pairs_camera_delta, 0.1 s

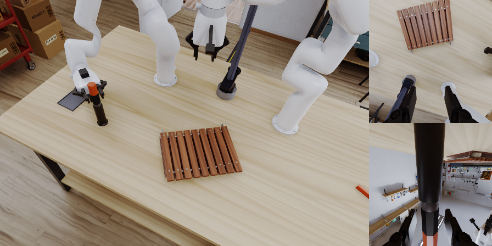R -378 -115 1002, 53 68 -52, 85 -37 38, 52. L 73 -244 845, -8 62 78, -100 -7 -5, 52. Camera 887, 8 -62 -78

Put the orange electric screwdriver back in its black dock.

R: position x=-17 y=-25 z=+13 rotation rx=+0.0 ry=-0.1 rz=-0.1 | L: position x=+0 y=+0 z=+0
